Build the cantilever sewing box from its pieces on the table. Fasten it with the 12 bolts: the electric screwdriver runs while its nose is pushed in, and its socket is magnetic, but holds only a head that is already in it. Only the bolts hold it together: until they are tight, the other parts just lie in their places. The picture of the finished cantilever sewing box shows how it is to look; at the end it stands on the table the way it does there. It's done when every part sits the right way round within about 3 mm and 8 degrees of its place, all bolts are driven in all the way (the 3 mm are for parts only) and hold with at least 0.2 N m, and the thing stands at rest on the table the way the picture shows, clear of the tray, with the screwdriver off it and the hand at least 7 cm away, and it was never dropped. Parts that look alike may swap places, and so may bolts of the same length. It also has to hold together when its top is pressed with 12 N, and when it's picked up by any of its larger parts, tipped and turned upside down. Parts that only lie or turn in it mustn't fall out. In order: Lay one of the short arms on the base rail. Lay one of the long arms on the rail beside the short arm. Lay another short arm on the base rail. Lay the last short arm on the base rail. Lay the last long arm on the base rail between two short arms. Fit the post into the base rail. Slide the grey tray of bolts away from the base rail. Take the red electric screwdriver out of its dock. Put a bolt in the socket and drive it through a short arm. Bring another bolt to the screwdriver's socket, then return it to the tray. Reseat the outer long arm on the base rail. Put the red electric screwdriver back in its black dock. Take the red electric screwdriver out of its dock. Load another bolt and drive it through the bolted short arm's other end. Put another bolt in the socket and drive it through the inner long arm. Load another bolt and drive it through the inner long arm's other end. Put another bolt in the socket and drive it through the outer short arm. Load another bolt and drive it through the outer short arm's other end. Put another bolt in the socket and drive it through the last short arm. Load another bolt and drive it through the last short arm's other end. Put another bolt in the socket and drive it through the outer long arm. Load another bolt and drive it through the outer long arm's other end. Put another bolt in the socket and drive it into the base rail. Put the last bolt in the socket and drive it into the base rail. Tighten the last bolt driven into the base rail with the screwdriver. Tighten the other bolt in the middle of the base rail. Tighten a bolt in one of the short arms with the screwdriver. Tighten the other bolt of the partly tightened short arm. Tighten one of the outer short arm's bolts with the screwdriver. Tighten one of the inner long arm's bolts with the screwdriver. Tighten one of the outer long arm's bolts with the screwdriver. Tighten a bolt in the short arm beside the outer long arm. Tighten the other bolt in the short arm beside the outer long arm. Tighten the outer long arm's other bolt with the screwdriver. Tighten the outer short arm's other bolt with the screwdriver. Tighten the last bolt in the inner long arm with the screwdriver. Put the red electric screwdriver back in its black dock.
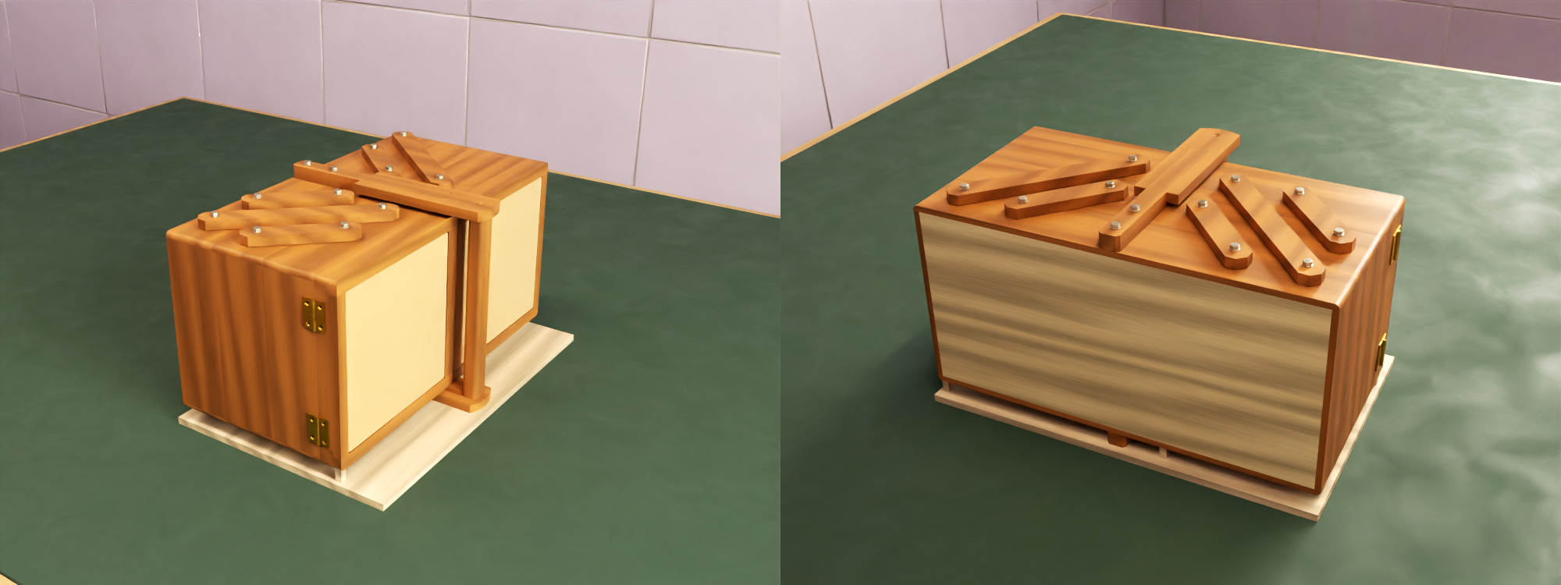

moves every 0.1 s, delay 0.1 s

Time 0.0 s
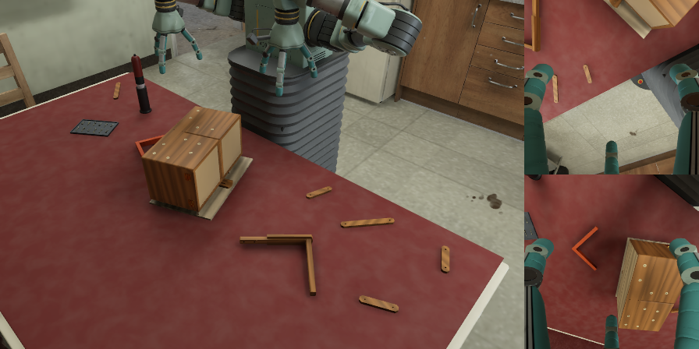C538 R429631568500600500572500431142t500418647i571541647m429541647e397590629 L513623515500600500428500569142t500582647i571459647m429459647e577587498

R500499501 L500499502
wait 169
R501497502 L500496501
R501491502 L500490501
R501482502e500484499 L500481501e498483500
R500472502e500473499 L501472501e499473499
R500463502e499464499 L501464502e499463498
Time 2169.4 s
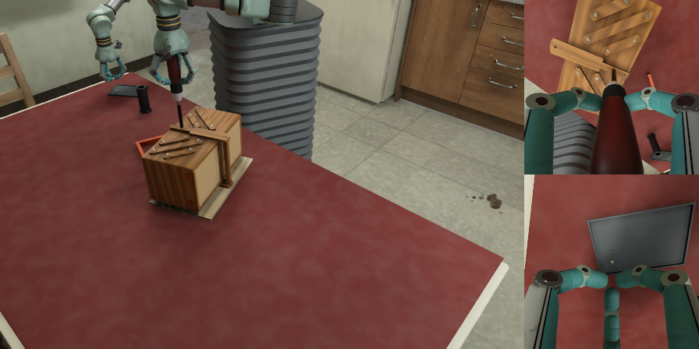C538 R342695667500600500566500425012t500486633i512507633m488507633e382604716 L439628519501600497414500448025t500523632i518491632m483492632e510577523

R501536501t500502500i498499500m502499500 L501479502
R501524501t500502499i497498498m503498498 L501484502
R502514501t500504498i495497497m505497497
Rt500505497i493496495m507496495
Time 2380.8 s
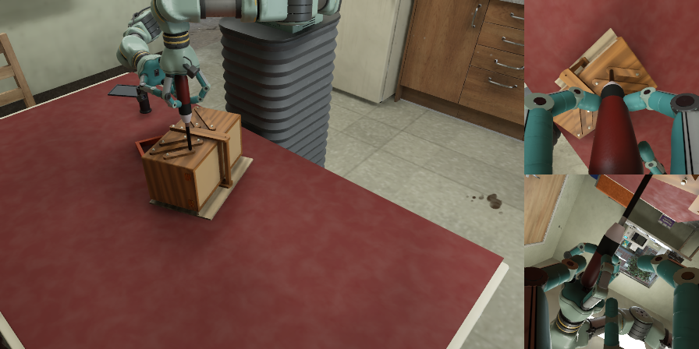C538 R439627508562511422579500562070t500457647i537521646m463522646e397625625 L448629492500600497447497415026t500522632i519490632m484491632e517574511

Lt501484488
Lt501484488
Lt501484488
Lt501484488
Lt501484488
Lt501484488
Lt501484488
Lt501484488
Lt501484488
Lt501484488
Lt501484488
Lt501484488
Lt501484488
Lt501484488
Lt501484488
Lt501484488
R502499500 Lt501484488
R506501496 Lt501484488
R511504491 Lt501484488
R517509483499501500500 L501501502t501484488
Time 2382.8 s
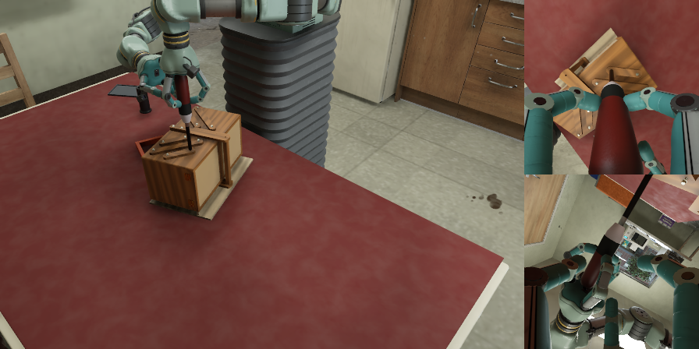C538 R439627508562511422579500562070t500457647i537521646m463522646e398625624 L448629492500600497447497415026t500522632i519490632m484491632e517574511

R522512478 L501503502t501484488
R525514474 L501504502t501484488
R525514474500501500500t500501499i499500500 L501504502t501484488
R523513476500501500500t500509498i490494498m510494498 L501504502t501484488
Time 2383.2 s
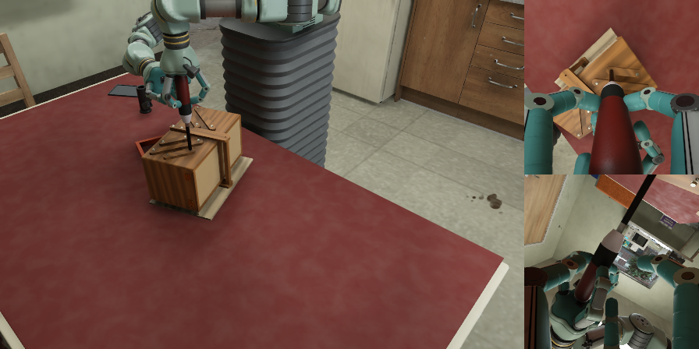C538 R444630502561510421579501561070t500457647i537521646m463522646e403627618 L448630492500600496447497415026t500522632i519490631m484491632e517574511

R518511481t500519495i477487493m522487493 Lt501484488
R512506488t500526492i468482487m532482487 Lt501484488
Rt500495502i506504502m494503502 Lt501484488i480514483
Rt500493504i511506506m490505506 L499502502i481514484m511507493
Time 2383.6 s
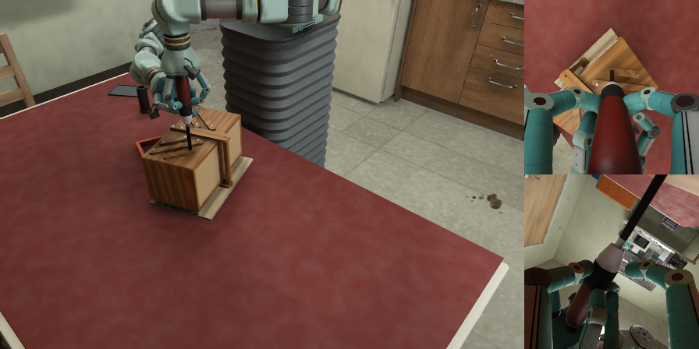C538 R449634494560510420580501560028t500470643i514510640m484511640e409629612 L449631491500600496447497415026t500522632i519490632m484491632e517575511

Rt500498502i508503505m492502505 Lt501484488
R504499500t500509498i492494498m506495499 L500502502
Rt500518495i481488493m516489494
R501498502500500500500t500522493i478487489m520486490 L501498501500500500500
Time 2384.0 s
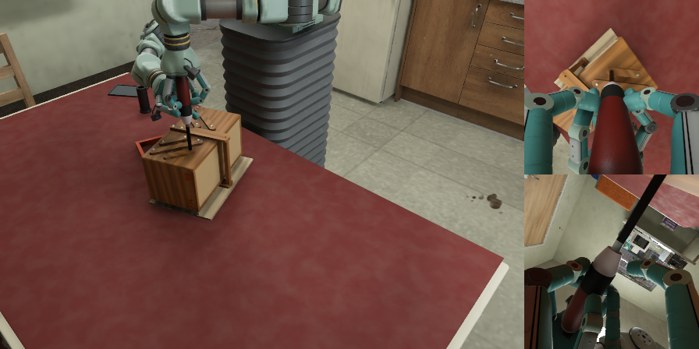C538 R450635494560510421580501560044t500463647i523514645m478515645e410630611 L448630492500600497447497415026t500522632i519490631m484491632e517574511

Ri485491492m516488492
Rt500522492i488491494 Li480515482
Rt500523492i492491495m508491495 Li479516481
Rt500522492 L500499501i480516482
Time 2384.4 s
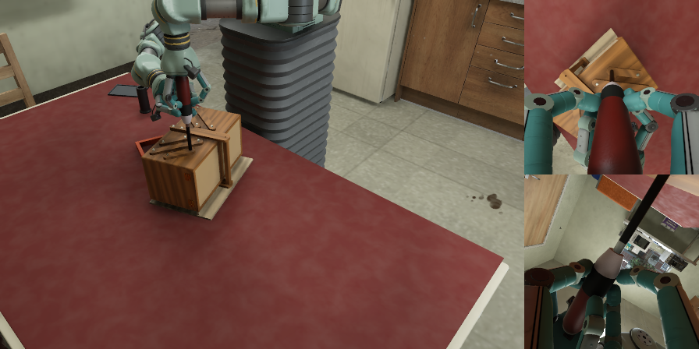C538 R450634494560510420580501560025t500467646i511509641m489510641e410629611 L448630492500600496447497415026t500522631i519489631m483491632e517574511

Rt500516495i498493498m502494499 Li480515483
Rt500512497i503495501m497496501 Li481515483m512507492
Rt500509498i507496502m494498502 Li480515483
Rt500507499i509499503m491500503 L500500501
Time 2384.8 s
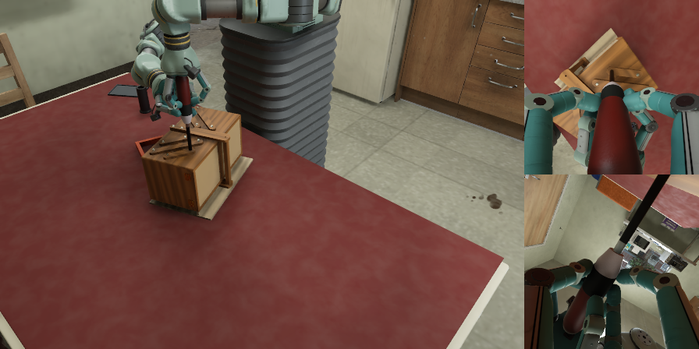C538 R450634494560510420580501560027t500466647i512508642m487510643e410629611 L448630491500600496447497415026t500522631i519490631m483491632e517574511

R502499502t500506499i509501503m490501503 L499502501
R503499501501499499500t500506499i509502503 L499504501
Rt500505499i506502502m495501502 L499505501i481514484
R504498501500498499500t500504499i502503501m496502501
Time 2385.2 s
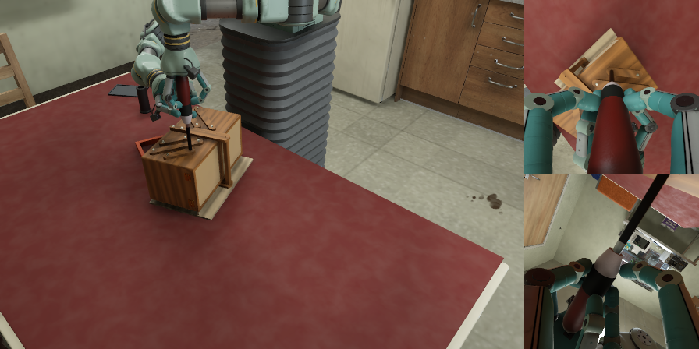C538 R450635494560510420580501560035t500465647i519509645m482511645e410629611 L448630491500600497447497415026t500522631i519490631m483491631e517574511

Rm495502501
Rt500503499i506505501m489504502 Lt501485489
R503497502i507505501m488505502 Lt501485489
R500498502500500500500t500504499m487504502 L500498501t501485489
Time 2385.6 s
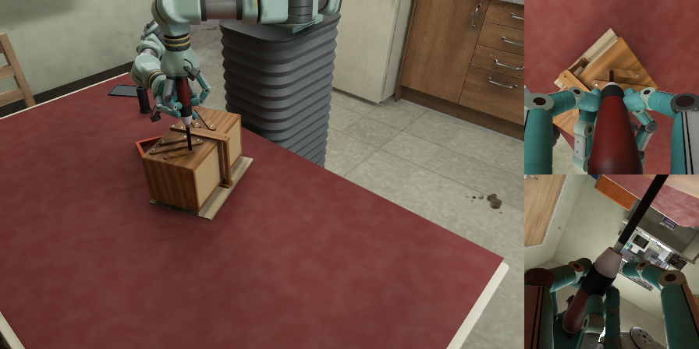C538 R450635494561510421579500561040t500465647i522512646m481513645e410630611 L448631491500600497447497415026t500522631i519490631m483491631e517575511

R500498501t500506499i503502500m488503502 Lm512507493
Rm489501502
Rt500507499 L501499502
R502498502m493498502
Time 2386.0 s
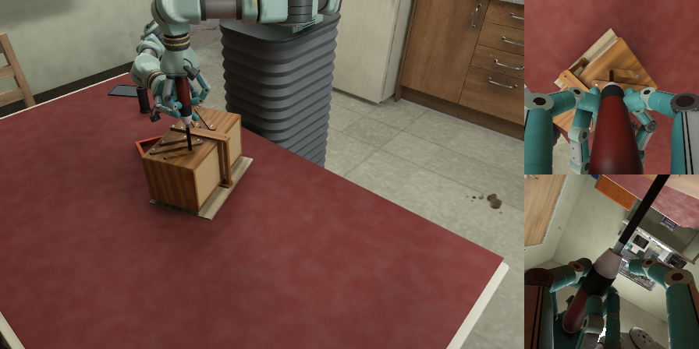C538 R450635494561510421579501561051t500465647i528516647m472519646e410630611 L448630491500600497447497415026t500522631i519490631m483491631e517574511

hold
Rt500506498m494497501 Lt501484489
Rm495496501 Lt501484489
Rt500507498m495495500 L500500502
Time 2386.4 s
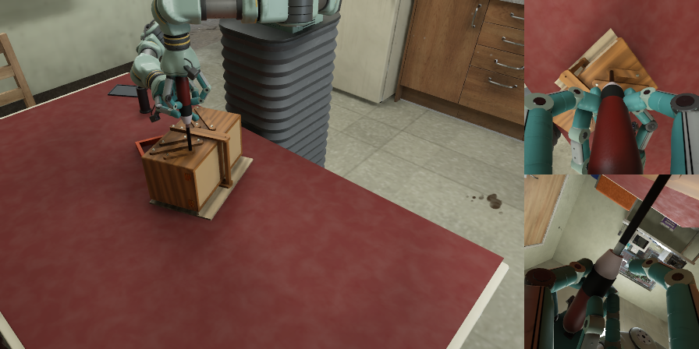C538 R450635494561510421579501561052t500466647i528516647m470520647e410630611 L448630491500600497447497415026t500522631i519490631m483491631e517574511

R503497502 L500501502
R504496502t500506498i499500500m496495500 L500504503
R505495502t500502499i496497500m503495500 L500505504
Rt500501500m503496500 Lt501485489
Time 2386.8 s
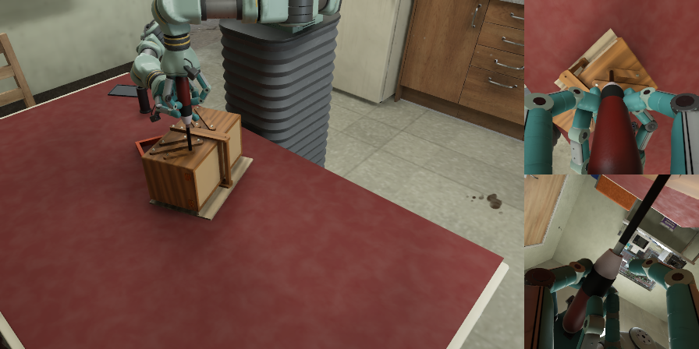C538 R450635494561510421579501561051t500465647i527516647m472518647e410630611 L448631491500600497447497415026t500522631i519490631m484491631e517574511

Rt500501500i496497500m503496500 Lt501485489
Rt500501500i496498500m503495500
Rm503495500 Lt501484489
R502497500i499500500m500497500 Lt501484489
